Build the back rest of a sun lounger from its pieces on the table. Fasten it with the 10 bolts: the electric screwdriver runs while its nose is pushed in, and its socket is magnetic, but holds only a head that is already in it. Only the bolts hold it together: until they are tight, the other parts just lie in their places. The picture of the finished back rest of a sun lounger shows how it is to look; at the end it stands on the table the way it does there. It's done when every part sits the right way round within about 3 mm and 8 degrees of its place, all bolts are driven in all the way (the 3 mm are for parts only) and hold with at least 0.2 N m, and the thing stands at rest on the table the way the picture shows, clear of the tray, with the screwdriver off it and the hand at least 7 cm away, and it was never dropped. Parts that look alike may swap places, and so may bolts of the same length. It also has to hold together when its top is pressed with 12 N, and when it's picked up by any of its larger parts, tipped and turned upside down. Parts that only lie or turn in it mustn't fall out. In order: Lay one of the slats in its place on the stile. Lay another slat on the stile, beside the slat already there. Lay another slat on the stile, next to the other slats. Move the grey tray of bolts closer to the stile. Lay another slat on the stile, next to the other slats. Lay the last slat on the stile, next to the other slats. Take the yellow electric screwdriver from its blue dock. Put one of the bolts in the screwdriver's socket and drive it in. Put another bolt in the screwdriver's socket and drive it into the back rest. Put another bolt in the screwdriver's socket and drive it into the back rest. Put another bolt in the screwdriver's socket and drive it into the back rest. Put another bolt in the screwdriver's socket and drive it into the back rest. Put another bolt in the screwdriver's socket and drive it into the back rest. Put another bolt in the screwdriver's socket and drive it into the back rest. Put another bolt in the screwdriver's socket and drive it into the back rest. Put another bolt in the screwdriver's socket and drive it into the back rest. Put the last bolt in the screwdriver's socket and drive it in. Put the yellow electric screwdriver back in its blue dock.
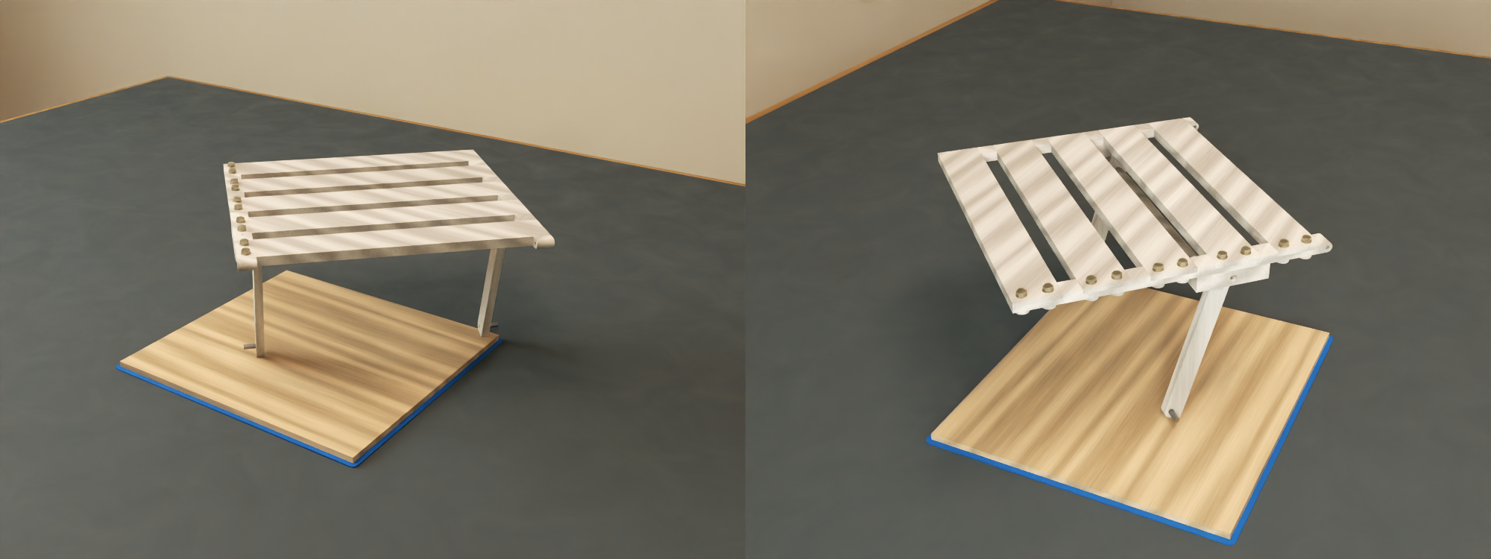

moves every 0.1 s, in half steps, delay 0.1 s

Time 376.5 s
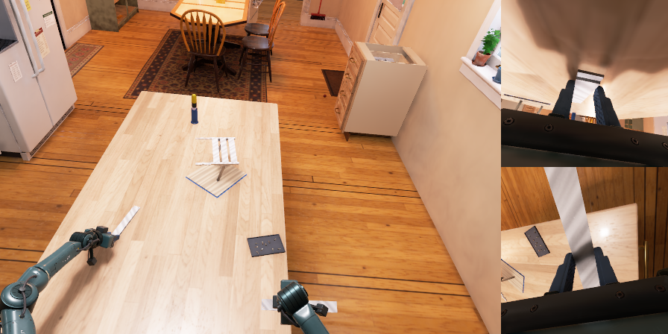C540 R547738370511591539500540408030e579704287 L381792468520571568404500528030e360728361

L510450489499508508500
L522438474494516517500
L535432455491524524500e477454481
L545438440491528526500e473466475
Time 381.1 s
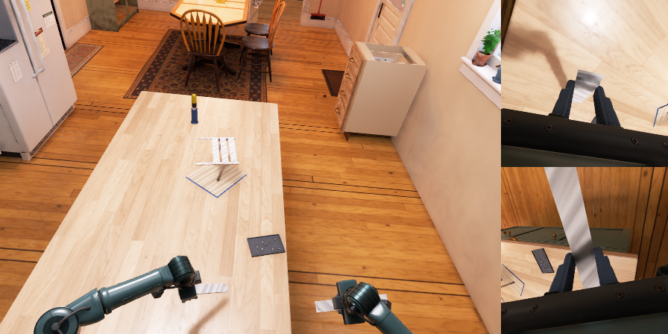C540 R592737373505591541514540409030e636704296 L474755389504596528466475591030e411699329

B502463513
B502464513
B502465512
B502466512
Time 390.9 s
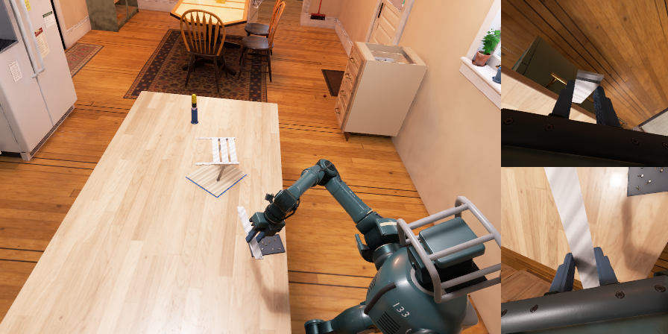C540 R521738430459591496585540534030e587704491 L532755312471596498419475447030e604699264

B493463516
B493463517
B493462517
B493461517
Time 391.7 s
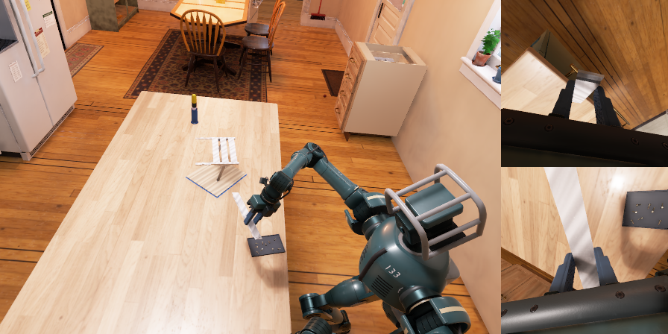C540 R519738450460591492582540542030e579704517 L542755334472596495425475439030e618699293

B493459518
B493460518
B493460518
B492460517
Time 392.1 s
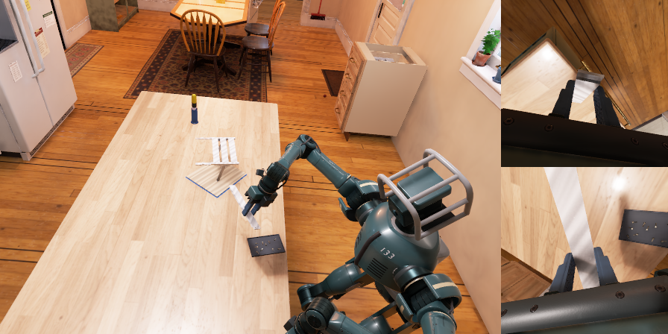C540 R517738461460591490579540547030e573704531 L546755346472596493428475435030e624699309

B492461517
B493461517
B493461517
B493461516
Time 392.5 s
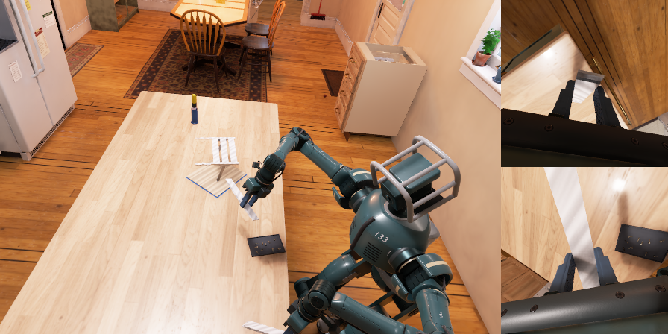C540 R515737471461591488577540551030e567704544 L550755358473596492432474431030e630699325

B493462516
B493463516
B493465516
B493466515
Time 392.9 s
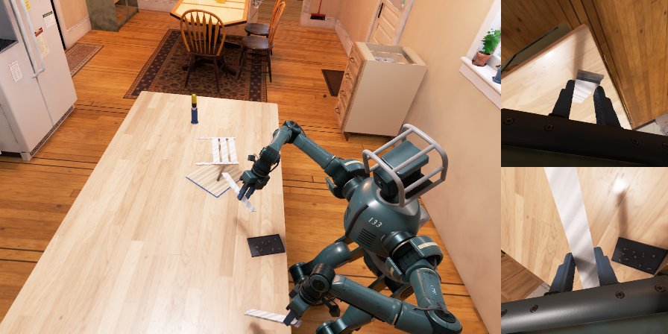C540 R511738483462591485574540555030e558704559 L553755371473596490436475428030e635699345

B494467514
B494467514
B494468514
B494470513
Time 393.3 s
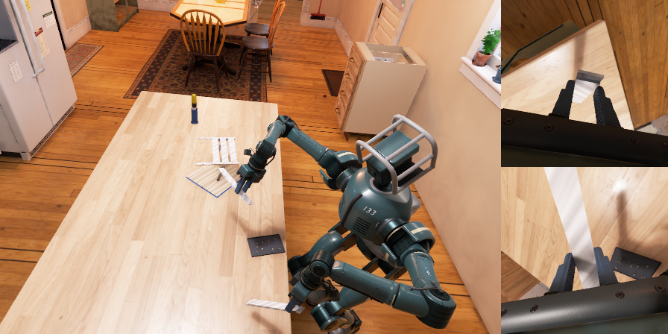C540 R508738491462591484571540558030e552704570 L554755382474596489439475425030e638699359

B494472513
B495473512
B495475511
B496476510
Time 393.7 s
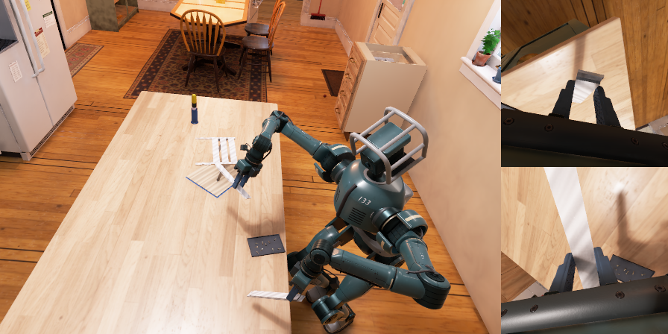C540 R506737497463591482569540560030e547704576 L556755390474596488442474423030e640699368

B496478510
B496480509
B496481508
B497483507
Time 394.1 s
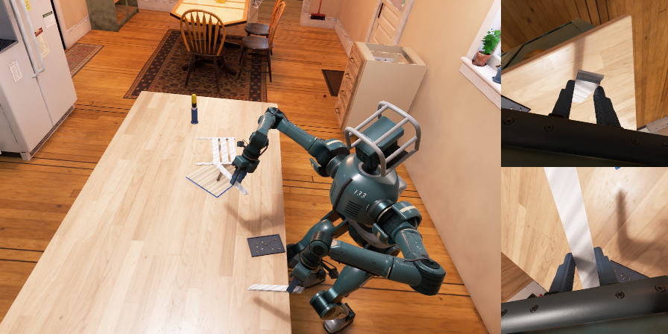C540 R503738503464591481567540563030e542704584 L557755397474596487444475421030e641699379

B497485506
B497487506
B497489505
B498491504
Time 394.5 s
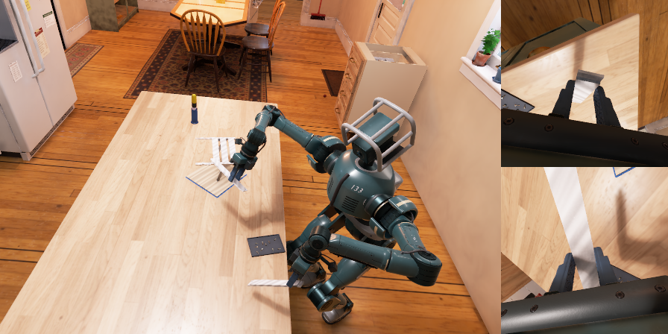C540 R502738506464591481566540564030e539704587 L557755401475596487446475420030e642699384

B499493503
B499495502
hold
hold
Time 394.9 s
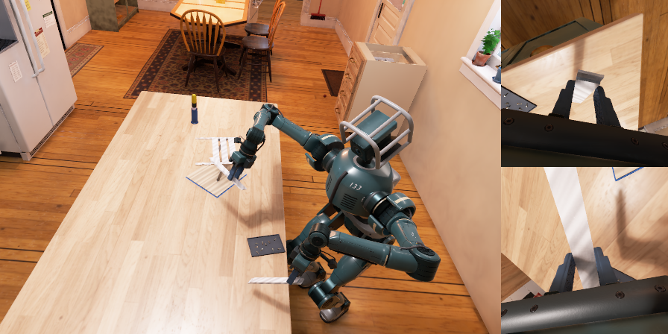C540 R501738508464591480565540565030e538704590 L557755404475596487446475420030e642699387

hold
hold
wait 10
R498500506500502500500
R491500518499506496500
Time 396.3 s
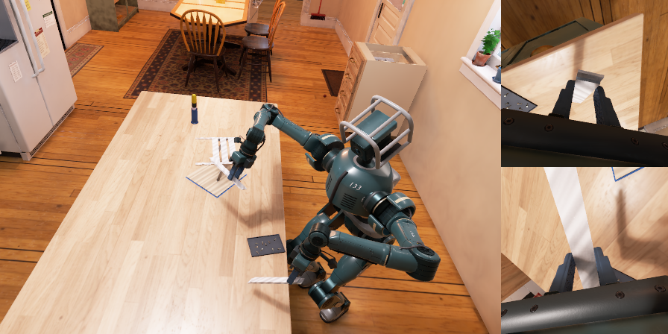C540 R501738508464591480565540564030e538704590 L557755404475596487446475420030e642699387

R483500536500512494500
R472502560500518489500
R465502579500520489500
R461502586502520490500
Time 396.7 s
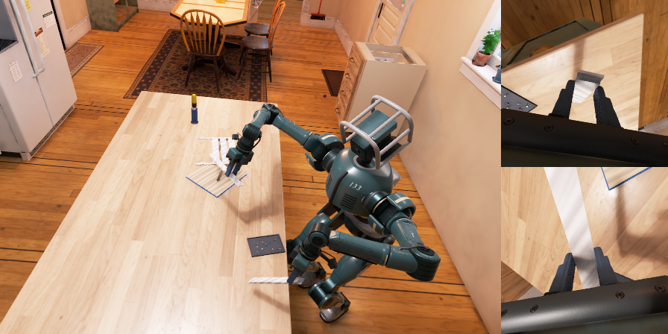C540 R496738518468593484574536557030e540707596 L557755404475596487446475420030e642699387

R458504587502520490500
R457506591502520490500
R457508591501520492500e515508524
R457510589503520492500
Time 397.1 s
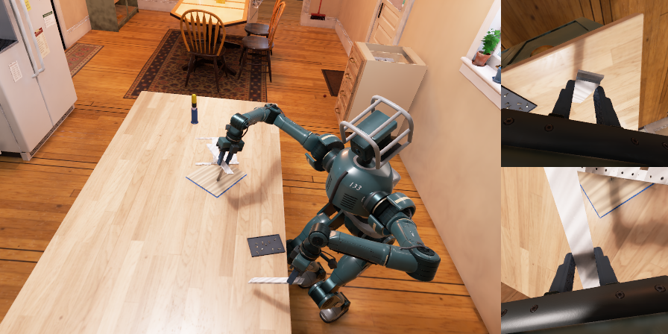C540 R487739538473596489584529545030e543710602 L557755404475596487446475420030e642699387

R458512587503518492500
R459516589503520491500
R460520588503520492500
R458524587503520492500
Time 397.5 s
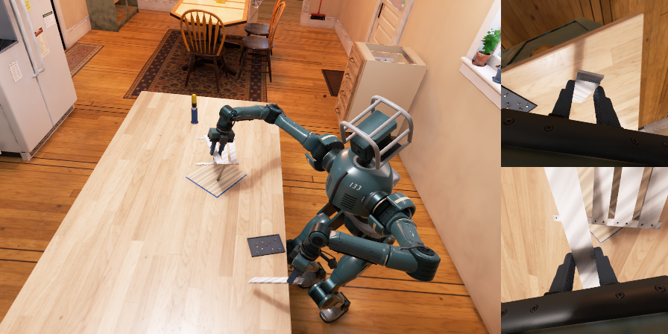C540 R477742557478597494592522532030e544712605 L557755404475596487446475420030e642699387

R459532583505522493500
R466544571505522493500
R476550555505518493500
R485550535504514495500e498506499
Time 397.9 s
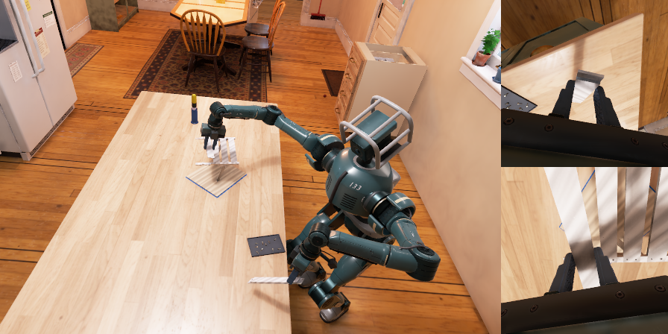C540 R470749572483599498597517520030e544714604 L557755404475596487446475420030e642699387

R492542516503510499500
R498528506500504500500
R500516500
hold
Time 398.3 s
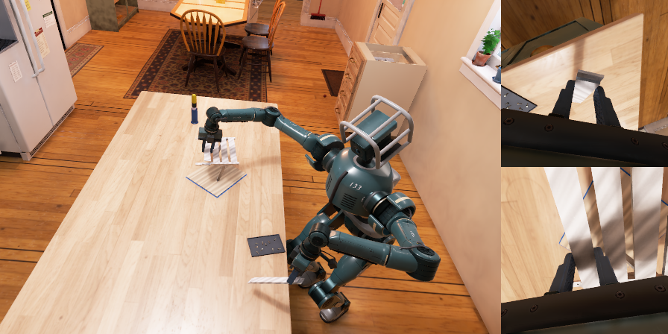C540 R468758577485599501598514513030e543716605 L557755404475596487446475420030e642699387

R500500500
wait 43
R500502500
R500508500
R500512500
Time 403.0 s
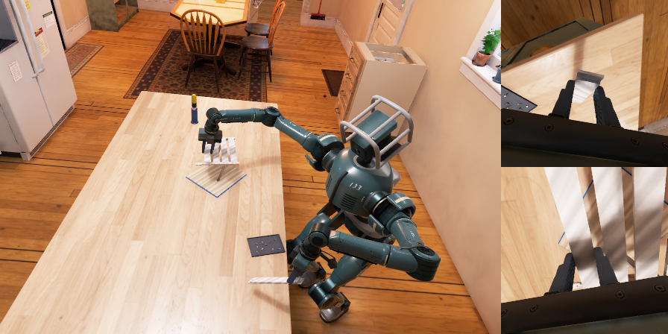C540 R468759577485599501598514513030e543716605 L557755404475596487446475420030e642699387

R500512500
R500510500
R500508500
hold
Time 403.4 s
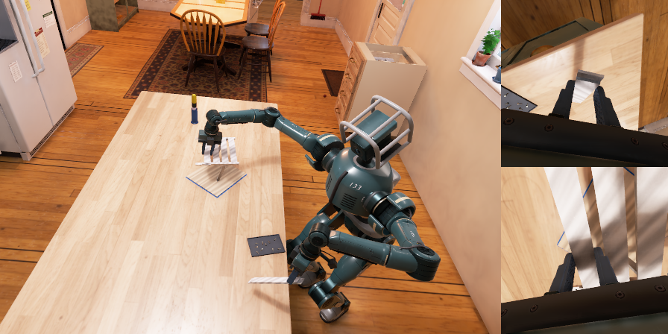C540 R467761577485599501598514513030e543717605 L557755404475596487446475420030e642699387

R499502496
R500502494498500499500
R501504496496500499500
R503504499494500500500
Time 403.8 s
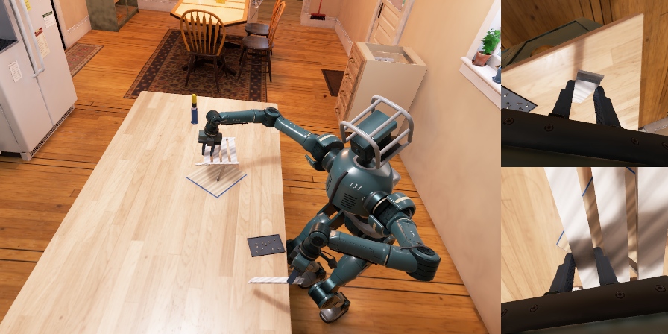C540 R468762577486599500598514512030e543717605 L557755404475596487446475420030e642699387

R507504498
R508502501501500496500
R506504500502500488500
R504504501502500482500
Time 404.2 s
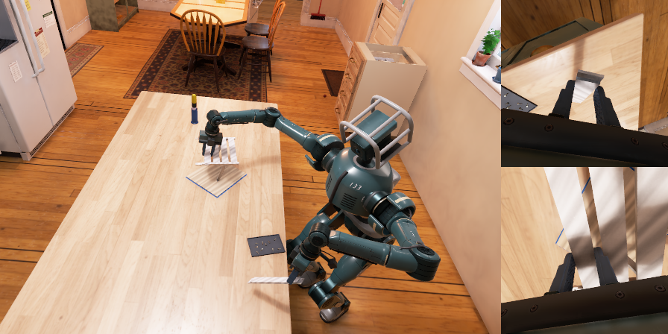C540 R468762577487599498598513512030e543717605 L557755404475596487446475420030e642699387

R504504501503500480500
R502504501504500484500
R500502500503500492500
R500502500501500496500
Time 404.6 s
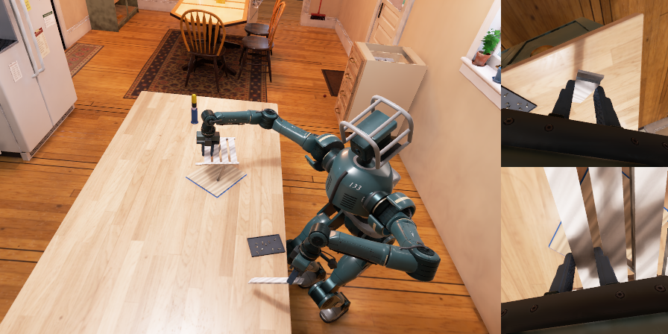C540 R468762577498600499599502512030e540716599 L557755404475596487446475420030e642699387

hold
hold
hold
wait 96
R500502500500500500514
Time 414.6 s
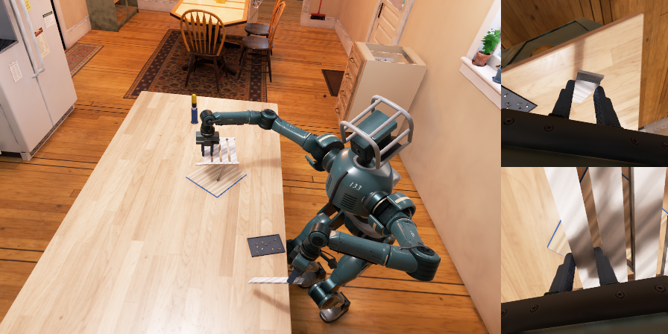C540 R468762577500600500599500512030e539716598 L557755404475596487446475420030e642699387

R500502500500500500505
hold
hold
hold
